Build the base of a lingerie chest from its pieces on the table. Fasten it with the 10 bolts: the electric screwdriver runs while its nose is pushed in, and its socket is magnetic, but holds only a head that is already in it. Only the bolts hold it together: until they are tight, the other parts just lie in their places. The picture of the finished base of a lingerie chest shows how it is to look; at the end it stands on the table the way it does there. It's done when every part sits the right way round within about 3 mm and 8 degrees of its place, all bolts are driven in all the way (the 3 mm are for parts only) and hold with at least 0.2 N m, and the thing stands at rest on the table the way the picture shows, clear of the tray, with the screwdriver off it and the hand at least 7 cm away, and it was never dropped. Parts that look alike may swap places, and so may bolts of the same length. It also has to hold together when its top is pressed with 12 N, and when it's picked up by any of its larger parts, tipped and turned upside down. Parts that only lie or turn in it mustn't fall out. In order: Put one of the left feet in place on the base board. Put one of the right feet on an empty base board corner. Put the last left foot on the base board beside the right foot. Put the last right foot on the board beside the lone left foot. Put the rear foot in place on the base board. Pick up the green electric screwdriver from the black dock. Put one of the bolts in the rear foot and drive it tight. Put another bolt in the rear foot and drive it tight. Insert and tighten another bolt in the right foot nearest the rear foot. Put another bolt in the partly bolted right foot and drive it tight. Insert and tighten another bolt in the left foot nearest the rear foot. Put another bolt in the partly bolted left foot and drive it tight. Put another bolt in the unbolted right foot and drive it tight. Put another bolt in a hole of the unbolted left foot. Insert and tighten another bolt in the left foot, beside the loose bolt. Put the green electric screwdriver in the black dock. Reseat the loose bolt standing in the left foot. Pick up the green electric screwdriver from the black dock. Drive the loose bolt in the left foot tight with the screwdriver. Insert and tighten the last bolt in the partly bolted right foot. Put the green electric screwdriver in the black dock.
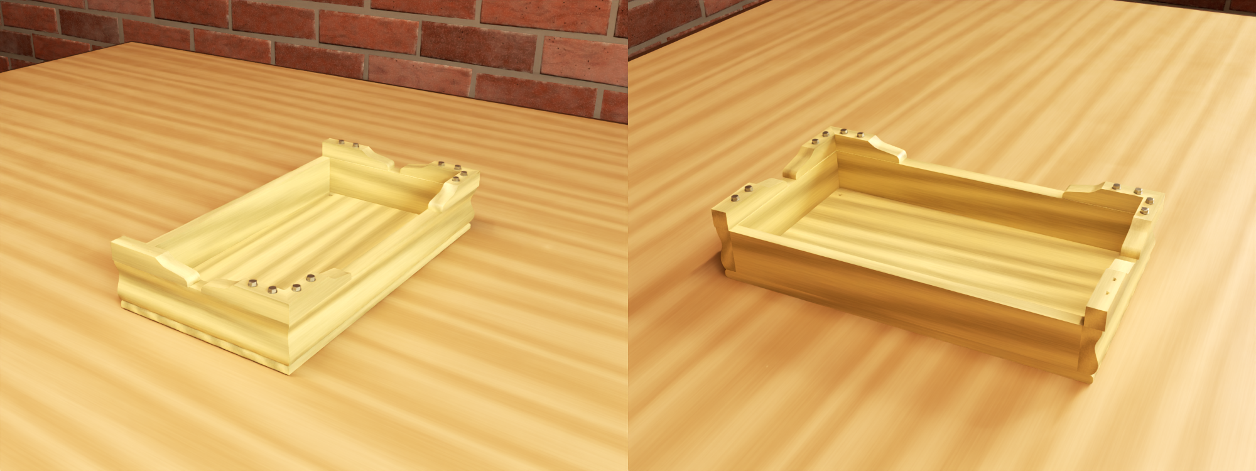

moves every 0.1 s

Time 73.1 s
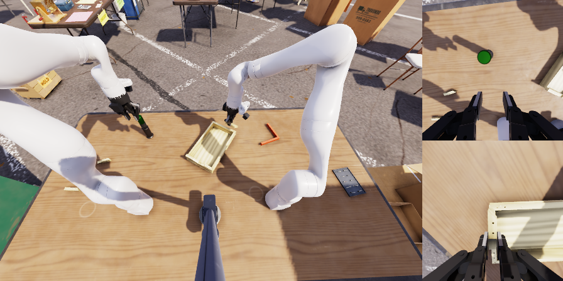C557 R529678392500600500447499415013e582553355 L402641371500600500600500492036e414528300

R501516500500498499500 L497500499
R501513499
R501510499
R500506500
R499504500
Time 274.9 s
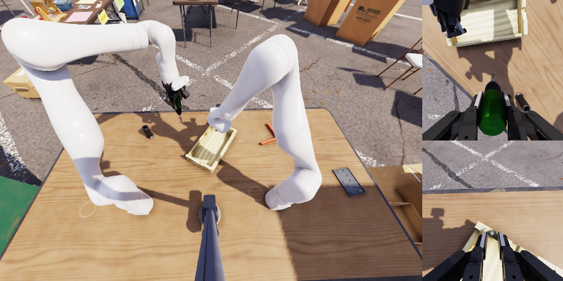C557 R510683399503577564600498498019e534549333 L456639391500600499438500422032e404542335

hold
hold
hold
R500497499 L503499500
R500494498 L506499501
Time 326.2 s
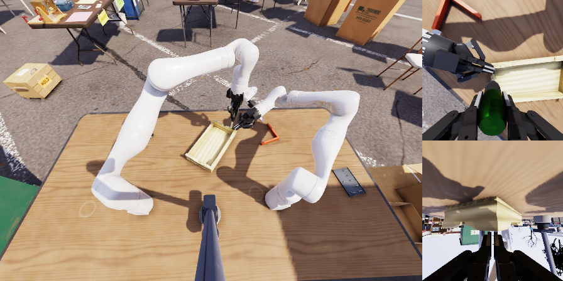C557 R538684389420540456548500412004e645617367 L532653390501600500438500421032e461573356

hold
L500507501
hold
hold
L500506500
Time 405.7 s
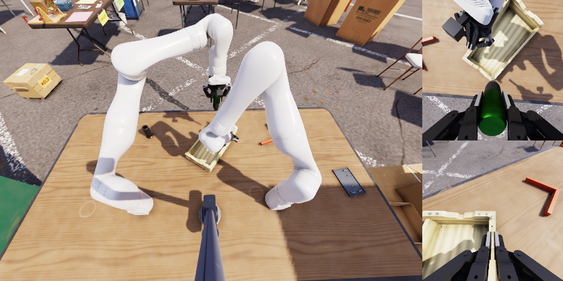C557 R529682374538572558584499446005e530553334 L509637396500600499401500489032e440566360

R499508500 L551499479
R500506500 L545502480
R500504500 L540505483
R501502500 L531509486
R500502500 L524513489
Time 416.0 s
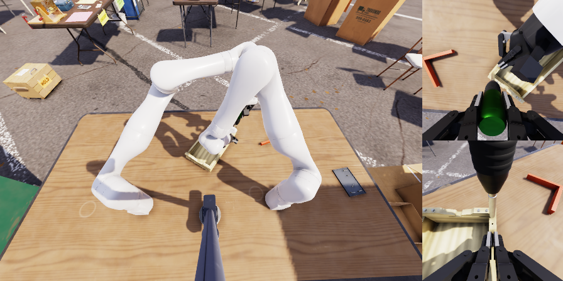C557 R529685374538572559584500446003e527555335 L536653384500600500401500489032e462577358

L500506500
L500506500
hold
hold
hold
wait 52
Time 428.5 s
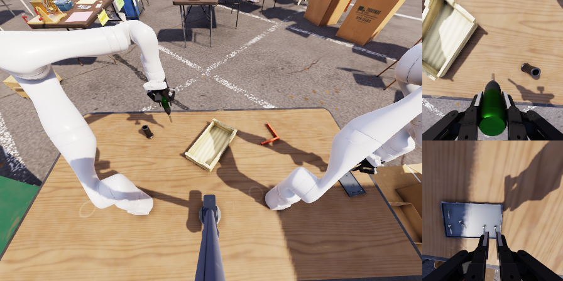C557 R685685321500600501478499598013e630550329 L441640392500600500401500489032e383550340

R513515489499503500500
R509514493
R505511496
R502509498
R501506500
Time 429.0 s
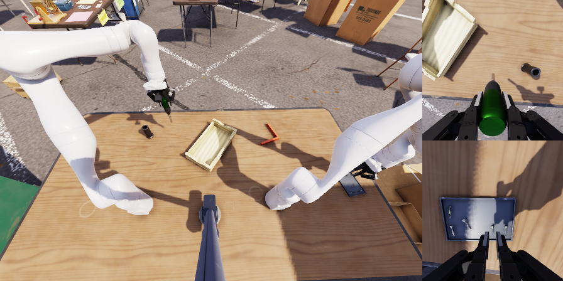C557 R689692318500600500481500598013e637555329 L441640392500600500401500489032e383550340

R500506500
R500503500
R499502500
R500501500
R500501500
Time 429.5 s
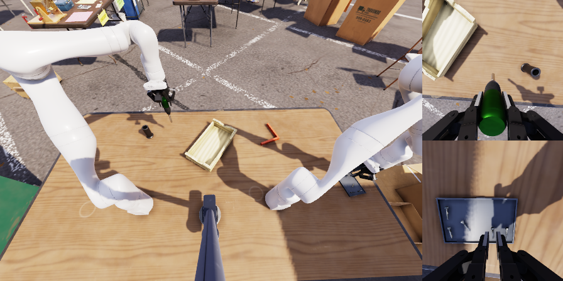C557 R689694318500600500481500598013e638556329 L441640392500600499401500489032e383550340

hold
hold
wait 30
R500501500
R500502500
R500505500
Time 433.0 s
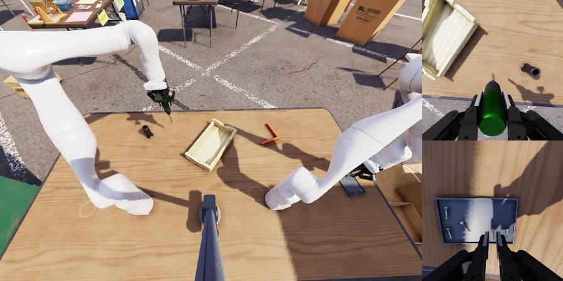C557 R689695318500600500481500598013e638556329 L441640392500600500401500489032e383550340

R500506500
R500507500
R500507500
R500506500500501500500
R500505501
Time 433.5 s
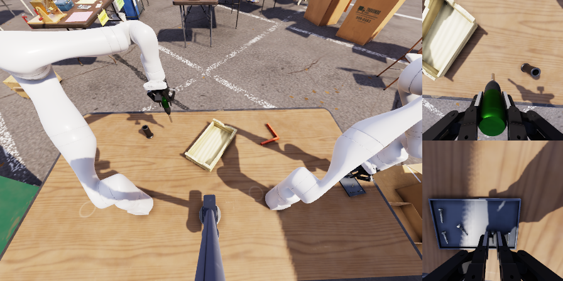C557 R689698318500600500482500598013e640558330 L441640392500600500401500489032e383550340

R500503501
R500503500
hold
R500501500
R500501500500500500494
R500501500500500500494
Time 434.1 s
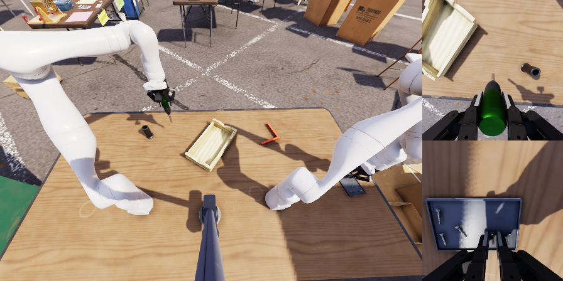C557 R689699318500600500482500598013e641558330 L441640392500600500401500489032e383550340

R500501500500500500494
hold
R500501500
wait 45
R500499500
R500496500
R500493500500498500500
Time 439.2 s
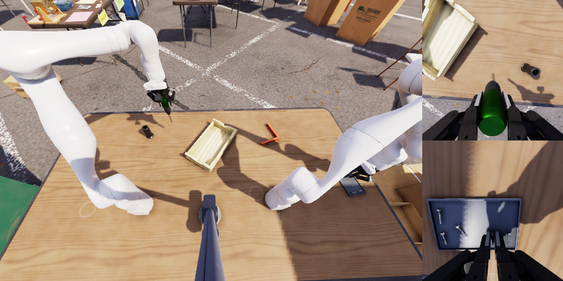C557 R689698318500600500482500598006e641558330 L441640392500600499401500489032e383550340

R501492500500493500500
R500494500500487500500
R500496500500481500500
R500497500500475500500e500496492
R501497500500470500500
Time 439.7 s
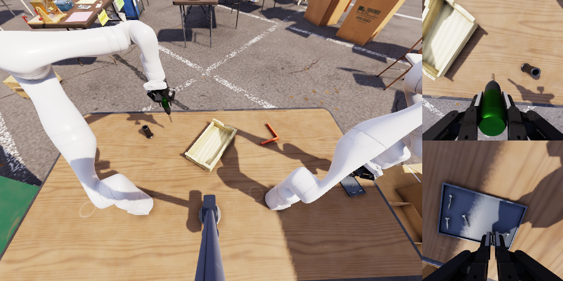C557 R689696318500600500451500587006e640555327 L441640392500600499401500489032e383550340

R500496501500467500500
R500496500500466500500
R500498500500465500500
R501500501501465500500
R501502502501466500500
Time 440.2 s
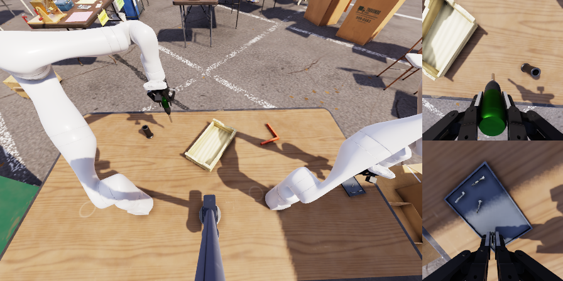C557 R690695318500600500409500541006e641553319 L441640392500600499401500489032e383550340

R501503501500466500500
R499503501500467501500
R500503500500471500500
R500503500500477500500
R500503501500483500500
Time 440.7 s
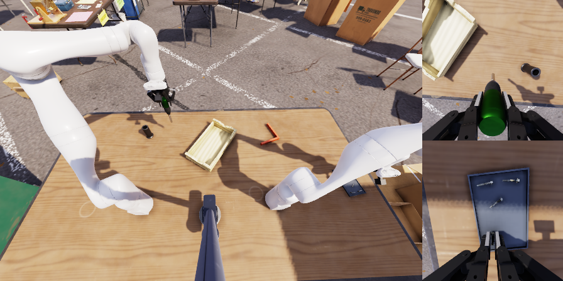C557 R690696319500600500401500489006e644553312 L441640392500600499401500489032e383550340

R501504500500489500500
R500506500500495500500
R499507500
R499505500500500500500
R500503500500500500505
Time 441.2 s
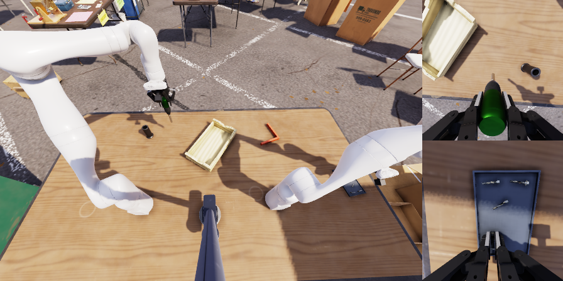C557 R690699319500600500402500482006e646554311 L441640392500600500401500489032e383550340

hold
hold
hold
R500499500
R500496500
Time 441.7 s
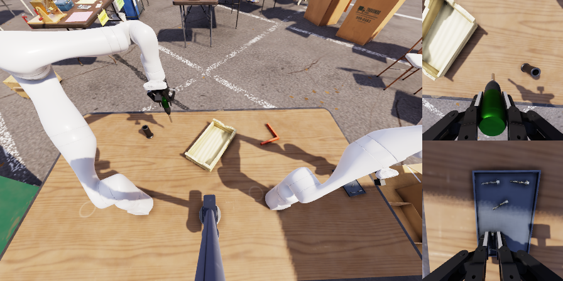C557 R690699319500600500402500482012e646554311 L441640392500600500401500489032e383550340

R500493500502500500500
R501493500506500501500
R500495499511500502500
R500495500517500503500e512500449
R500495500521500504500
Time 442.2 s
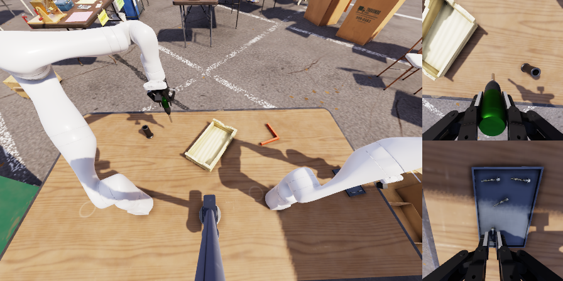C557 R690696319497598518402500482012e647552298 L441640392501600499401500489032e383550340

R500496498524500505500
R500496498525500505500
R501496498525500505500
R501497499525500504500
R501498498522500504500
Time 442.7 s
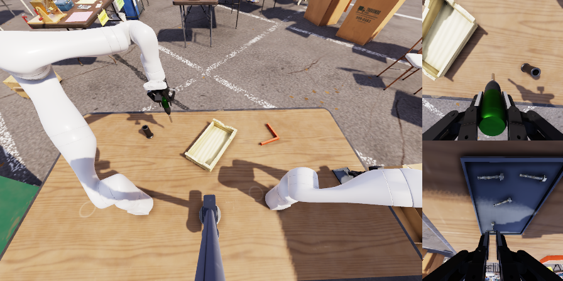C557 R690694318490582556402500482012e655562264 L441640392500600499401500489032e383550340

R501498498519500503500
R501498499515500503500
R500499498511501502500
R499499500509500502500
R500500499507500501500
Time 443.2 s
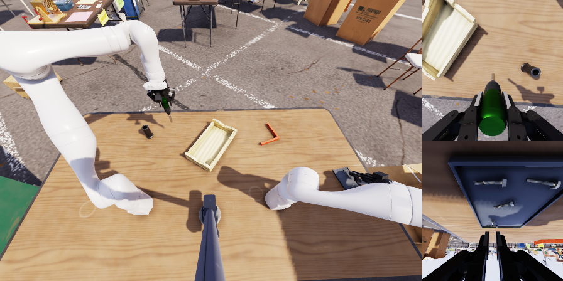C557 R690693317487569571402500482012e658574246 L441640392500600499401500489032e383550340

R501500499505500501500
R500499499
R500500498502500501500
hold
hold
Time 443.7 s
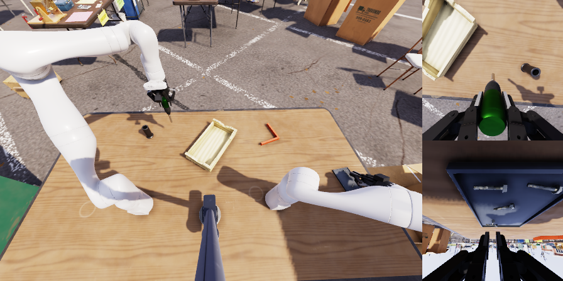C557 R690693317486564575402500482012e658577243 L441640392500600500401500489032e383550340

hold
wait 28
R500502500
R500505500
R500507500
R500508499500499500500
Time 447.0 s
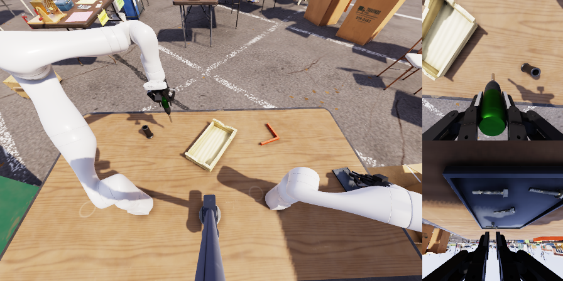C557 R690695317486564575402500481012e659578243 L441640392500600500401500489032e383550340

R500508499
R499507500
R500505501
R500503500
R500502500
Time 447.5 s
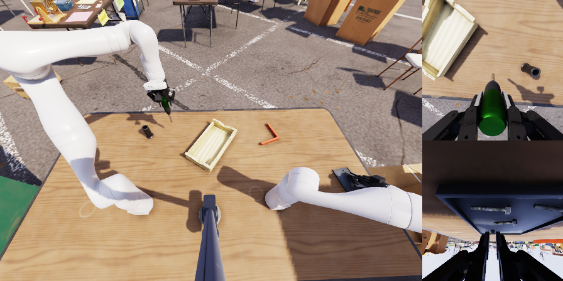C557 R690698317485564575402500481012e661581242 L441640392500600500401500489032e383550340

R500502499
R499502500500499500500
hold
R500501500
R500501500500500500494
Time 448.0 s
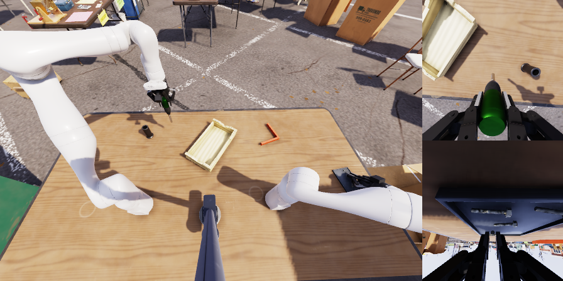C557 R690698317485564575402500480012e661581242 L441640392500600500401500489032e383550340

R500501500500500500494
R500501500500500500494
hold
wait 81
R499498501
R499495503
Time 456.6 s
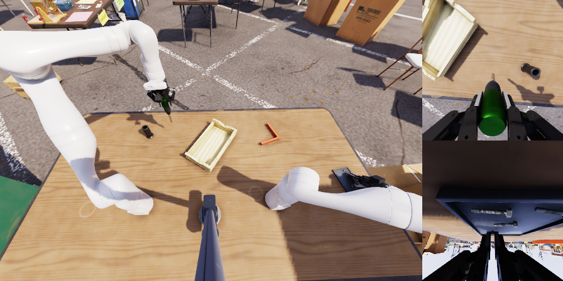C557 R690698317485564575402500480006e661581242 L441640392500600500401500489032e383550340

R498488506
R497483509
R491480515497500499500
R485481520493500497500
R479483525487498494500
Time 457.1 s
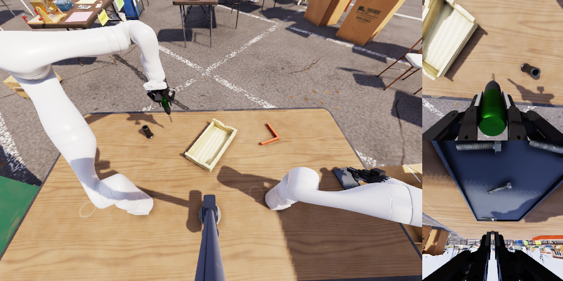C557 R686690323486568572402501480006e657571248 L441640392500600499401500489032e383550340

R476487524482497492500
R473488526479495491500
R473490524478495490500
R471491526480493490500
R471492526483492490500
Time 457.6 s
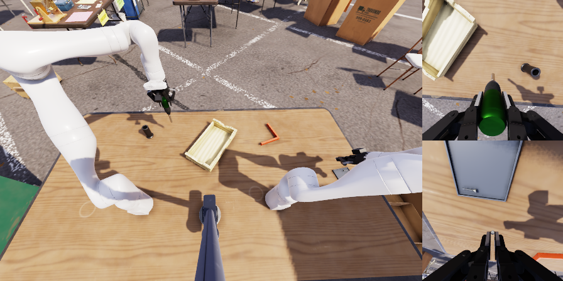C557 R674685335493588546404507471006e641547279 L441640392500600499401500489032e383550340

R468493529486491491500
R466493531489490492500
R464492533492489493500
R464491534493489494500
R463492534494489494500
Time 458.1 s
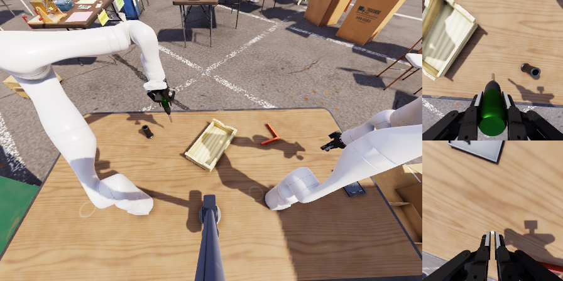C557 R655681353501597526414514451006e623537302 L441640392500600500401500489032e383550340

R463492534495489494500
R462492534496489495500
R462492534496489495500
R460493532496489495500
R458493529496488495500
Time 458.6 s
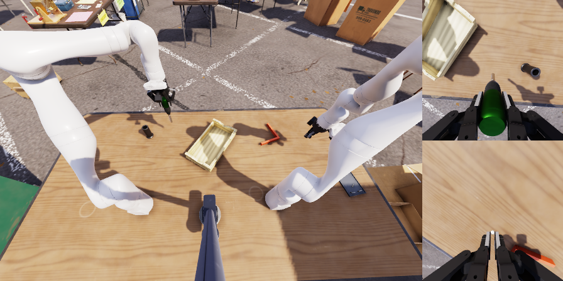C557 R635676370506598519427517434006e606534316 L441640392500600499401500489032e383550340

R456494525496488495500
R454494523496489495500
R452495518496489495500
R451496514496488495500e466499510
R450497509495488495500
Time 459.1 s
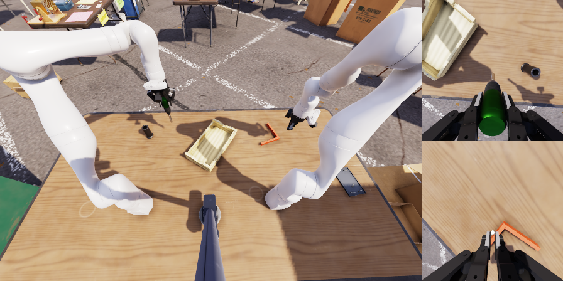C557 R611674381511599513444517419006e589533322 L441640392500600499401500489032e383550340

R449498506495489495500
R449498502495489496500
R449498499495488496500
R449498499495488496500
R448500499495489495500
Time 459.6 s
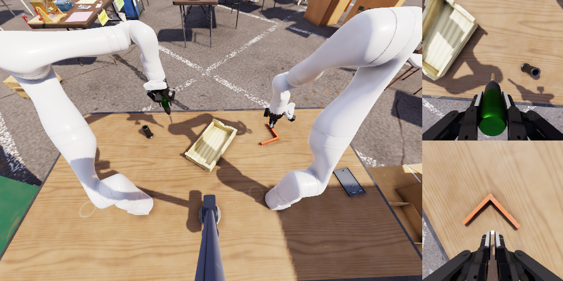C557 R584672382517598508464513408006e575534325 L441640392500600499401500489032e383550340

R449499499495489494500
R449499498495489493500
R450499498494489491500
R452499498494490489500
R455499499494491485500
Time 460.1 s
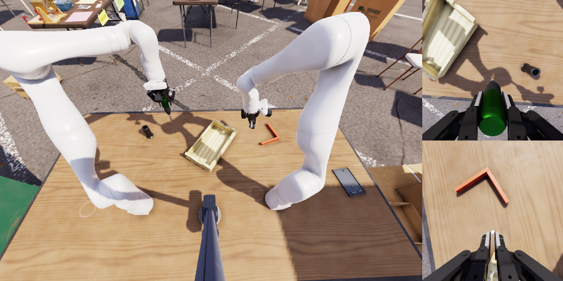C557 R558671381530595502484508402006e559539330 L441640392500600499401500489032e383550340

R457500499493492483500
R460502498493494483500
R465503499494496485500
R469505499496498489500
R474507500497499492500
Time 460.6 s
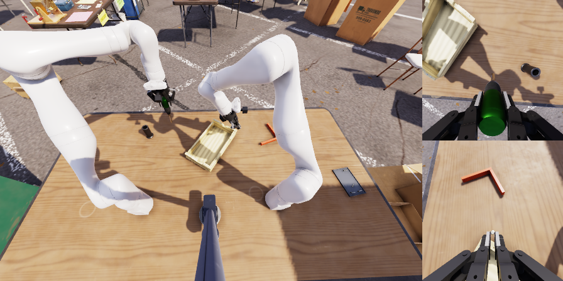C557 R537672381553584497495500400006e535553339 L441640392500600499401500489032e383550340

R480509500
R486511500499500498500
R492511500
R497511500
R499508501
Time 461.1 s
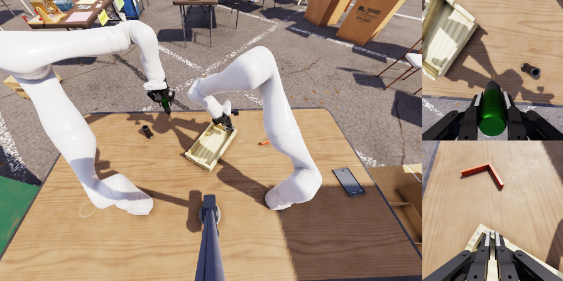C557 R531677381557582496495499400006e527560342 L441640392500600500401500489032e383550340

R501506501
R501504500
R501503500
R500501500
hold
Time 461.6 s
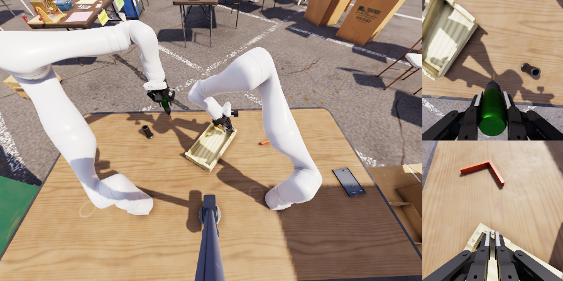C557 R531679381557582496495499400006e527561343 L441640392500600500401500489032e383550340

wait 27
R500501500
hold
R499502500
R499502500
R499502500
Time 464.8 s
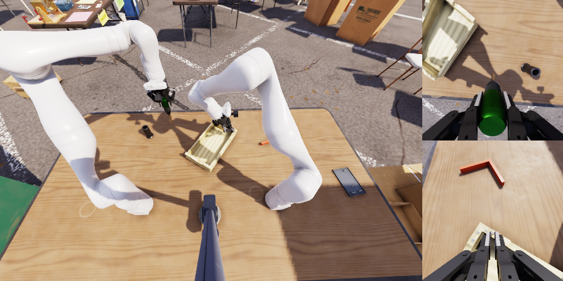C557 R531680381557582496495499400006e526561343 L441640392500600500401500489032e383550340

R499502500
hold
R499501500
R500501500
R500502500
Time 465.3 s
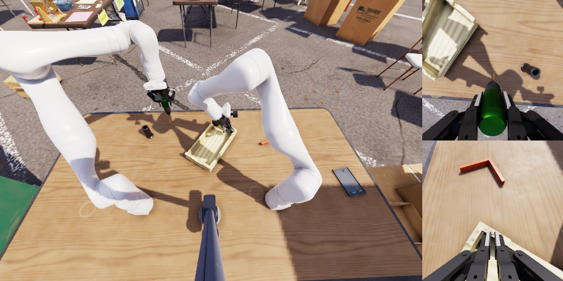C557 R530681381557582496495499400006e526562343 L441640392500600500401500489032e383550340

hold
R500501500
hold
R500501500
R500502500
hold
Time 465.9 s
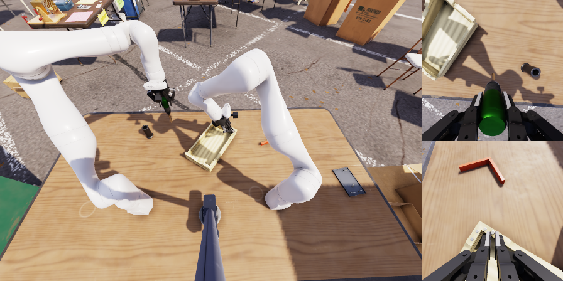C557 R530681381557582496495499400006e526562343 L441640392500600500401500489032e383550340

R500501500
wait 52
R500502500
R500504500
R500505500
R500504500500500500505
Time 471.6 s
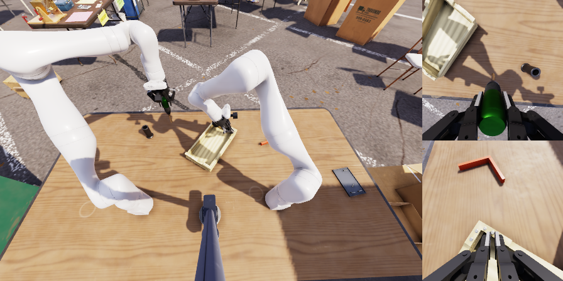C557 R530683381557582496495499400006e525563344 L441640392500600500401500489032e383550340

hold
hold
hold
hold
R499497500
